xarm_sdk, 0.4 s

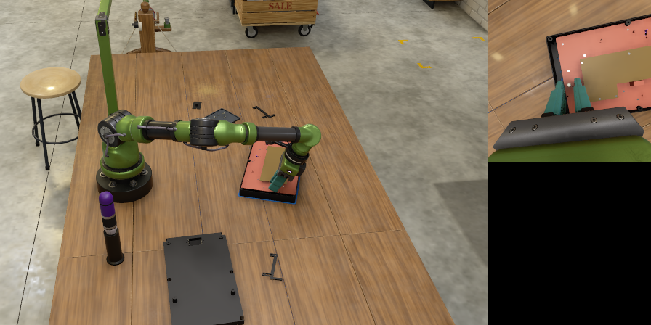R 455 -96 803, -37 15 -92, 32 95 3, 20. Camera 143 -1389 1902, 13 78 -61, 99 -14 3
arm.set_servo_cartesian([455.5, -95.8, 803.2, 178.3, -23.6, 161.9])
arm.set_gripper_position(182)

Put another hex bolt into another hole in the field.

arm.set_servo_cartesian([456.8, -93.2, 801.5, 179.4, -13.5, 185.7])
